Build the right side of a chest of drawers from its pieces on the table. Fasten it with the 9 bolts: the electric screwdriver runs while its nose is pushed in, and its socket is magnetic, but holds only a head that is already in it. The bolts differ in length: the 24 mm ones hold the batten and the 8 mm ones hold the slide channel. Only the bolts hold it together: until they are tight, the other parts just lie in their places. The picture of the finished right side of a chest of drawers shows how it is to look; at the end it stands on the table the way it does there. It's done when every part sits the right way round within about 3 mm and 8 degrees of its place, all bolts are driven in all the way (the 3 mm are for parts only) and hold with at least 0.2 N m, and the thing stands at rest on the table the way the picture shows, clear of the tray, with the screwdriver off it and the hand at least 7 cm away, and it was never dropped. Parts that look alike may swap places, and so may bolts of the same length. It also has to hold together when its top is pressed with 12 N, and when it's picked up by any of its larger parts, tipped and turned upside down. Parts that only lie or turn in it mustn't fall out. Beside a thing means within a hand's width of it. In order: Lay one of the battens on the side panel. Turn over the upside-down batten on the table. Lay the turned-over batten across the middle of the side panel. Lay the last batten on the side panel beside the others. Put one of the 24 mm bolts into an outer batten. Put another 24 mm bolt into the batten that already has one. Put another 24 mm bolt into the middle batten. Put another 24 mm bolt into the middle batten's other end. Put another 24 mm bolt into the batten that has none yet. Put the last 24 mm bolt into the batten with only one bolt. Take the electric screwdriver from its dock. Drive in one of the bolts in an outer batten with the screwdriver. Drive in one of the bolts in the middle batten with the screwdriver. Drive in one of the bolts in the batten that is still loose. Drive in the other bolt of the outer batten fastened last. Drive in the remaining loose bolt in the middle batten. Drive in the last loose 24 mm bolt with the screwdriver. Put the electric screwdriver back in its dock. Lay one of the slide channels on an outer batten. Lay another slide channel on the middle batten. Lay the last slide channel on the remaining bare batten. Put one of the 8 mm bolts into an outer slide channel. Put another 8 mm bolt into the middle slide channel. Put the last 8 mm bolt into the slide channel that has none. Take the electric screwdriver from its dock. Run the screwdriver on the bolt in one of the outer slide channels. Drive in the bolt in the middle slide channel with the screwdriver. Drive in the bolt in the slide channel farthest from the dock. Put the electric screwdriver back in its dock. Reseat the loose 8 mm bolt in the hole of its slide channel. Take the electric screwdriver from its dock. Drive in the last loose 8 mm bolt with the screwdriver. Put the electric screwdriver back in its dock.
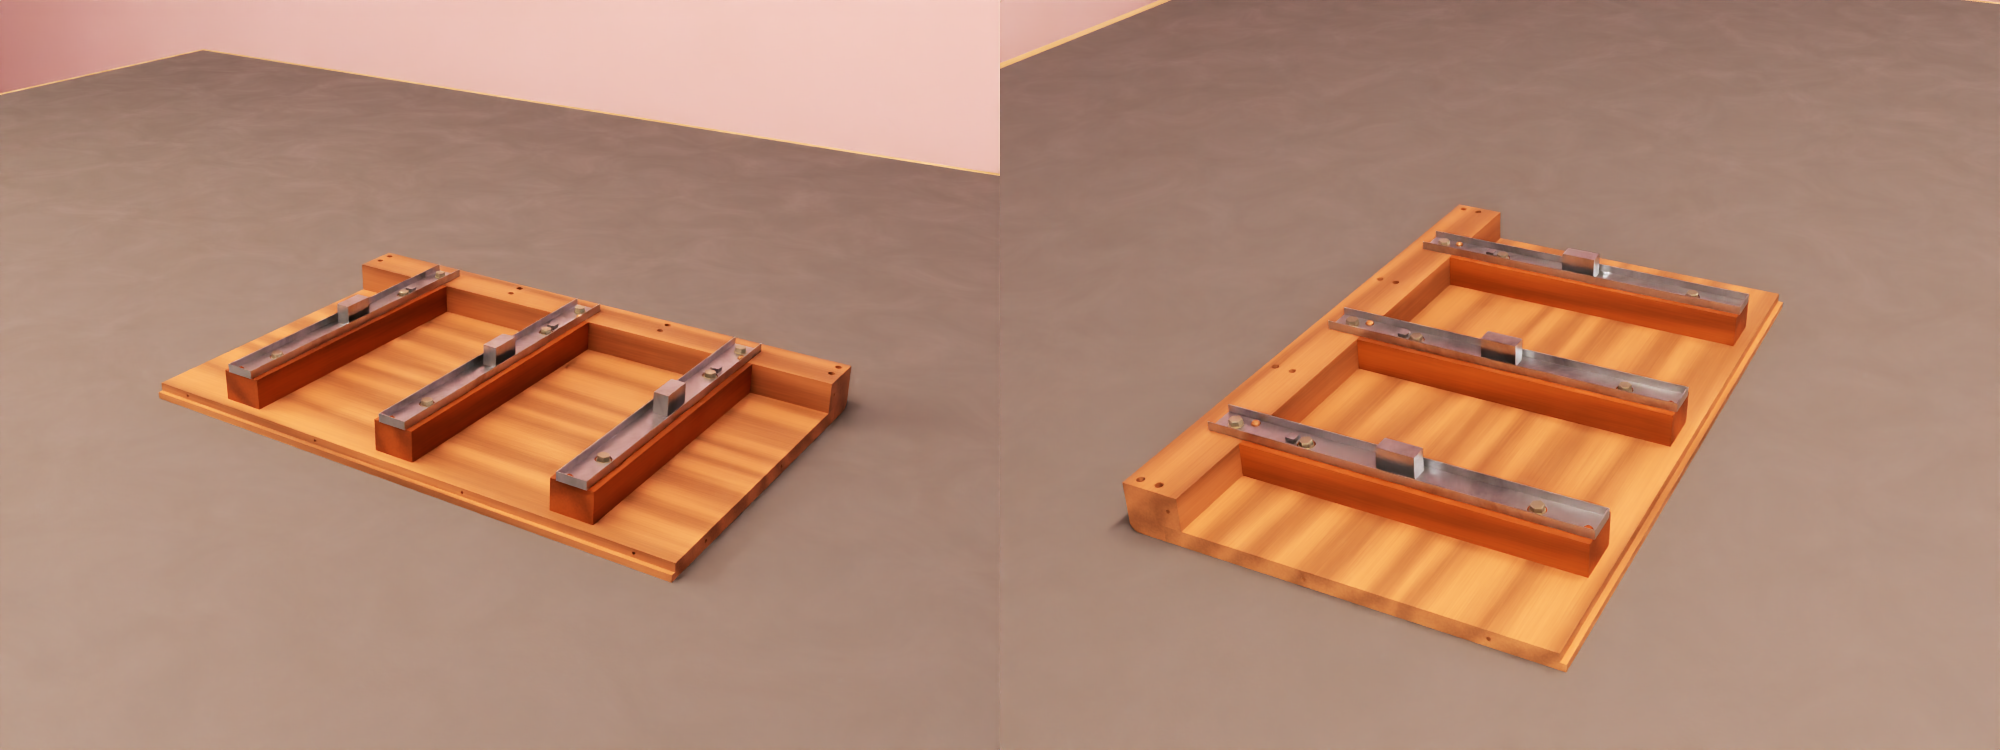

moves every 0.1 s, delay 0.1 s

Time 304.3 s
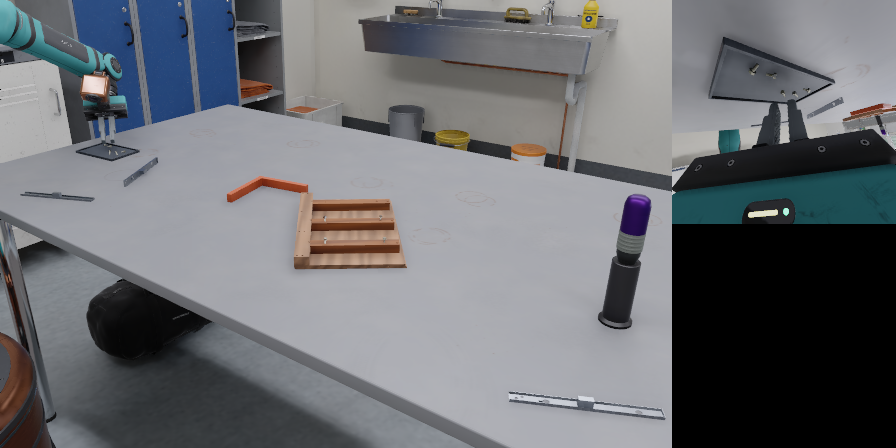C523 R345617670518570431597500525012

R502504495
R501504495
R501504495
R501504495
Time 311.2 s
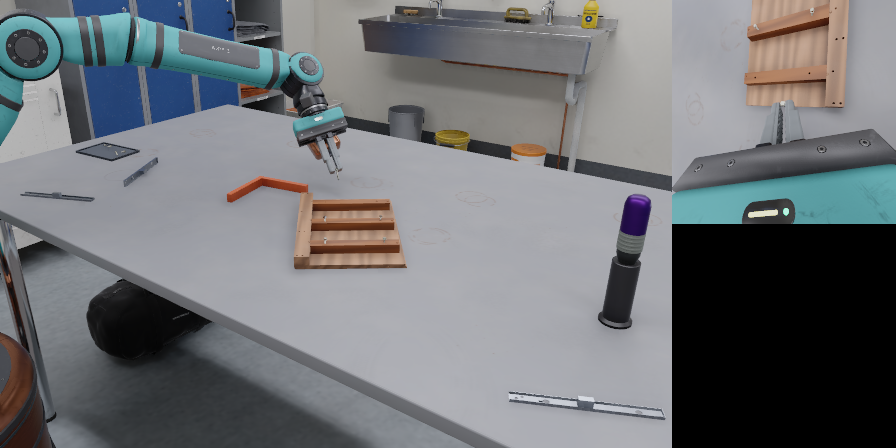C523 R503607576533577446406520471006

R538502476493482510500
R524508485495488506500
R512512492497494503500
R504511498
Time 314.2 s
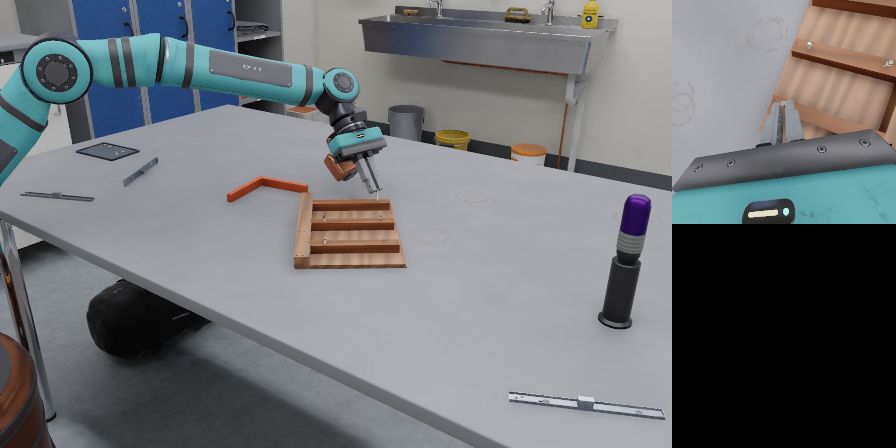C523 R521614563536577448415503447006

R498500500
hold
R499500500
R499501500
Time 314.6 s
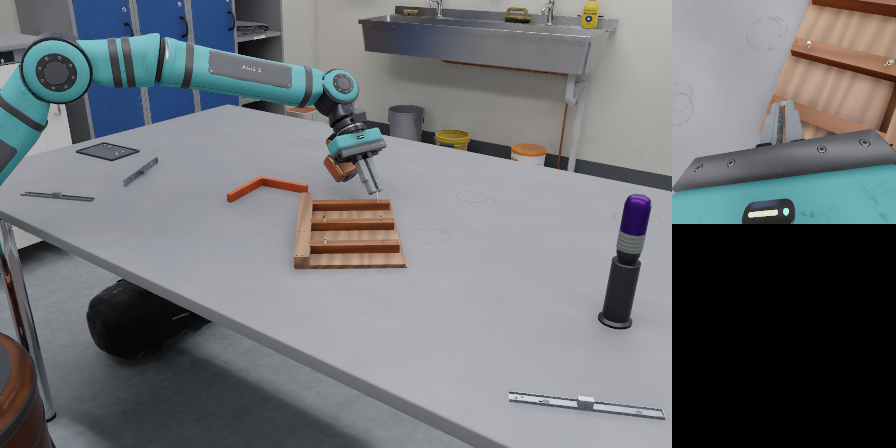C523 R521614563536577448415503447006

hold
R499498500
hold
hold
hold
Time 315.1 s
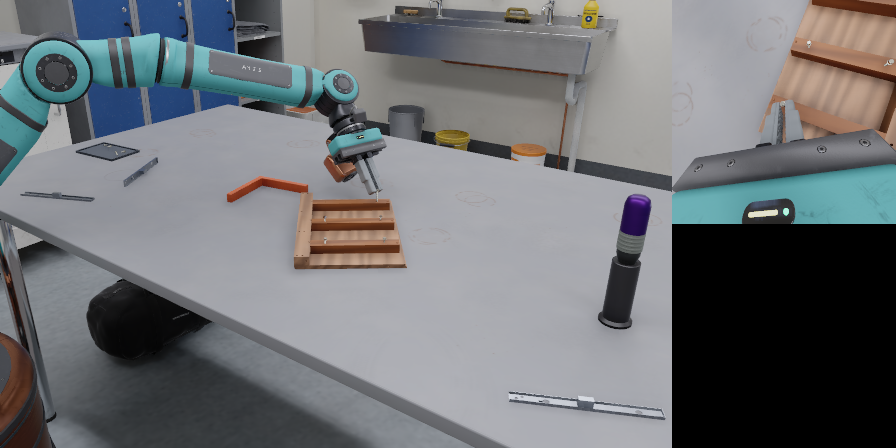C523 R521614563536577448415503447006

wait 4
R499499500
hold
R499500501
hold
hold
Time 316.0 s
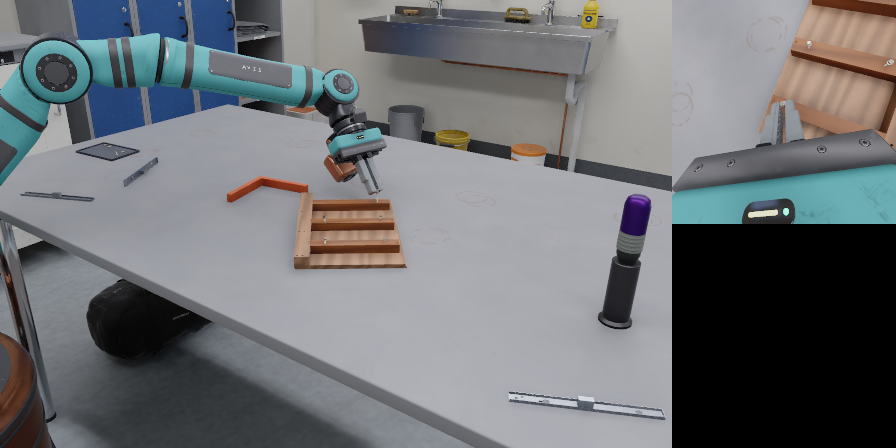C523 R521614563536577448415503447006

R498500500
hold
R498499499
R499499499
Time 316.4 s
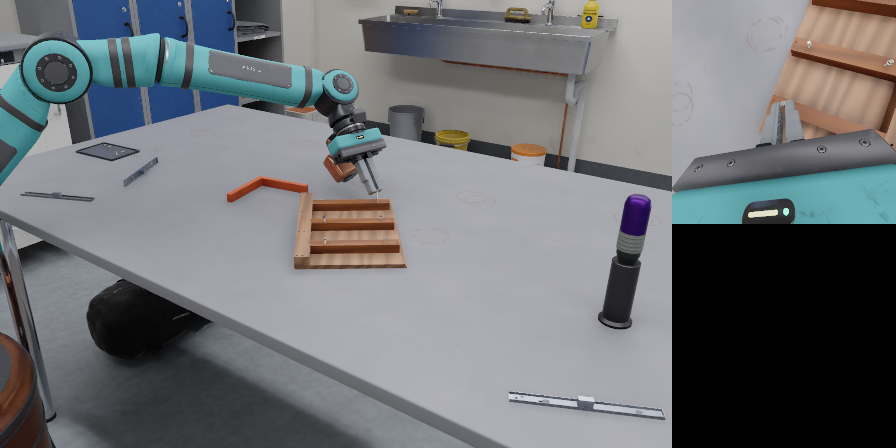C523 R521614563536577448415503447006

R500499499
hold
R500499500
hold
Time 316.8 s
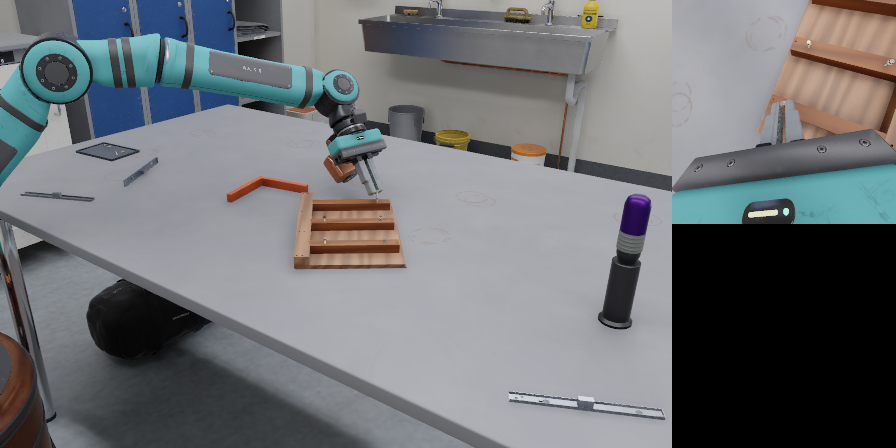C523 R521615563536578448415503447006

R499500501
hold
R499499501
hold
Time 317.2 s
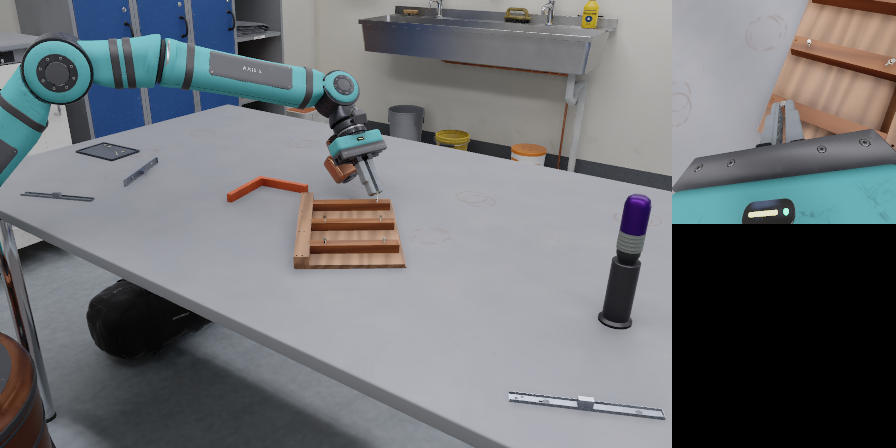C523 R521615563536577448415503447006

hold
hold
hold
R499499500
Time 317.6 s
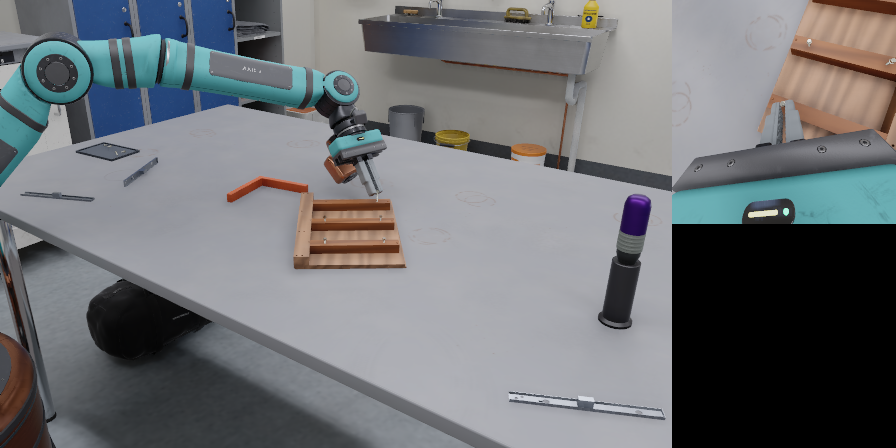C523 R521615563536578448415503447006

R499500500
R499501500
R499501500
R499501500500500500514
R499500500500500500507
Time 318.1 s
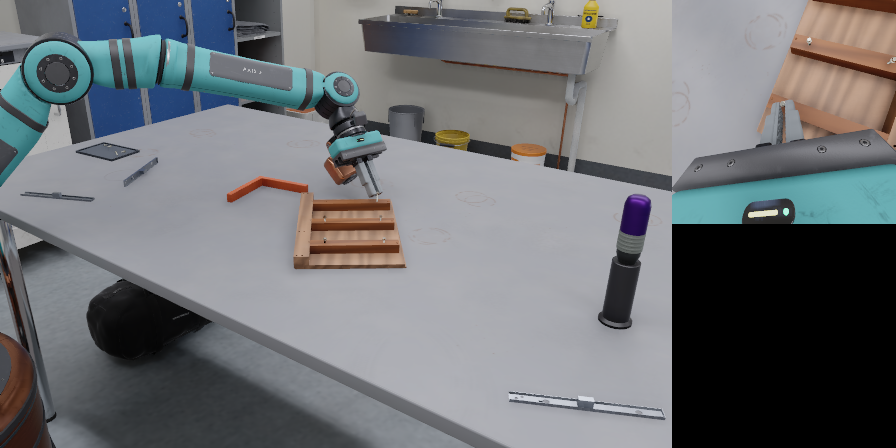C523 R521616563536577448415503447006

hold
hold
hold
hold
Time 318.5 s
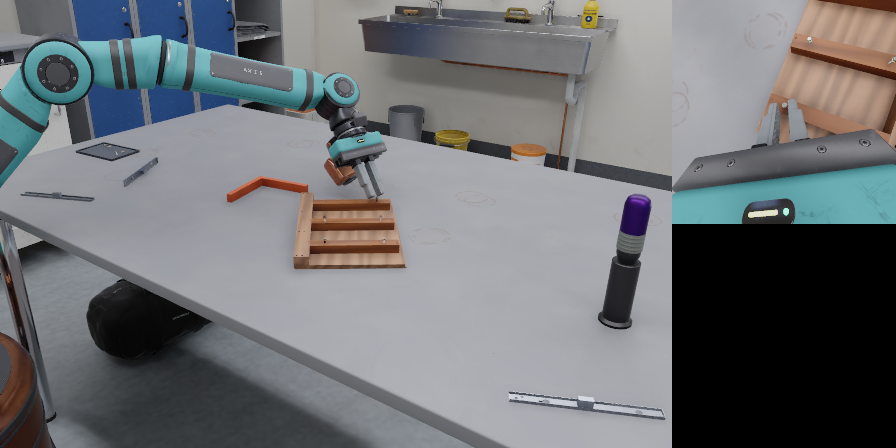C523 R521616563536578448415503447013

hold
hold
hold
hold
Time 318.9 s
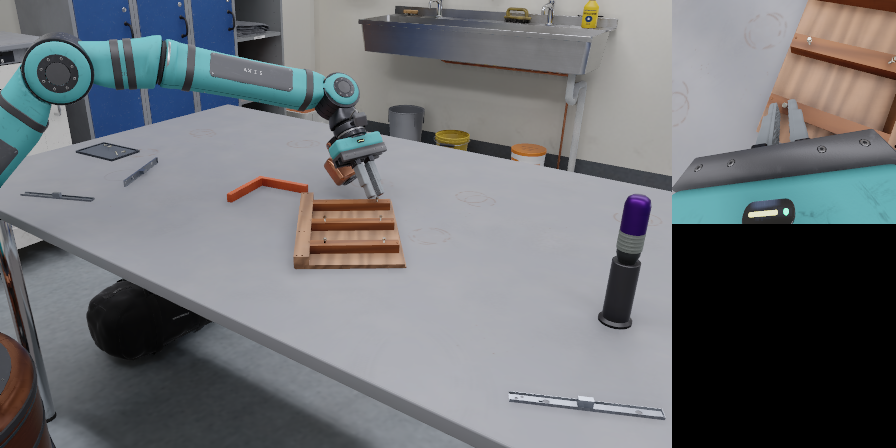C523 R521616563536578448415503447013

hold
hold
hold
hold
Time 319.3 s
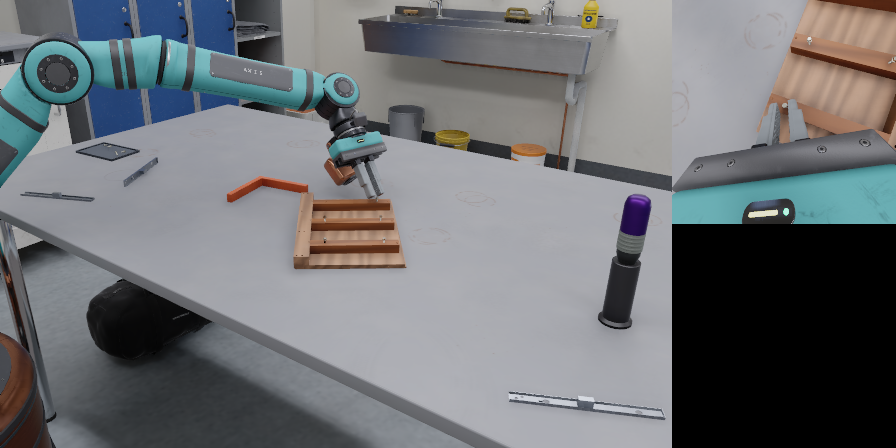C523 R521616563536578448415503447013

hold
hold
hold
hold
